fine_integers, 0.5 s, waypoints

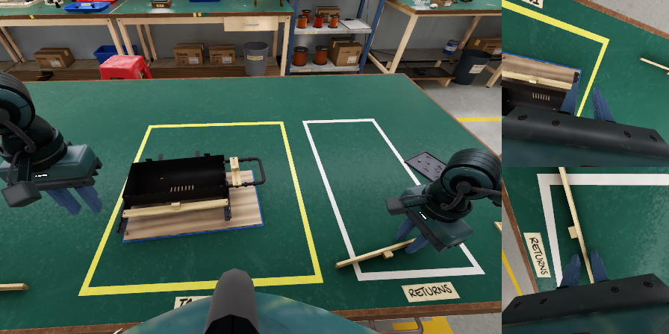R 341 -348 24, 0 1 -100, 97 23 0, 21. L 383 277 142, 1 -1 -100, -8 100 -1, 27. Base. Camera 110 -4 498, 70 -4 -71, -6 -100 0
34147,-34789,2386,-19509,-24549,-31,2126,38290,27746,14220,-1177,31345,-132,2684,0,0,0

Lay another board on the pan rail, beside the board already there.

34134,-34783,1647,-19486,-24569,-35,26,37808,29009,14763,-1172,31395,-58,2684,-4,6,-1
